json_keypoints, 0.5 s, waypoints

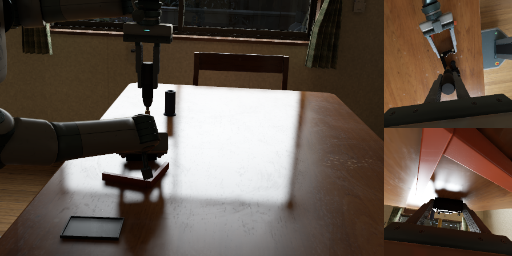R 573 -83 21, -13 84 -53, -99 -15 0, 88. L 579 -11 203, 0 1 -100, -100 3 0, 31. Base. Camera 748 -1250 490, -3 95 -31, 100 5 4
{"right": {"points": [588.5, -183.3, 84.0, 626.4, -74.2, 21.0, 519.6, -90.9, 20.6]}, "left": {"points": [578.4, -12.9, 323.3, 553.1, -10.6, 203.2, 604.4, -11.9, 203.3]}, "base": [0.0, 0.0, 0.000]}

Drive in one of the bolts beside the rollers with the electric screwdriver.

{"right": {"points": [588.7, -184.6, 84.1, 606.6, -78.6, 20.8, 539.5, -89.2, 20.5]}, "left": {"points": [594.9, -70.4, 320.9, 575.4, -68.2, 200.7, 616.8, -69.4, 201.1]}}
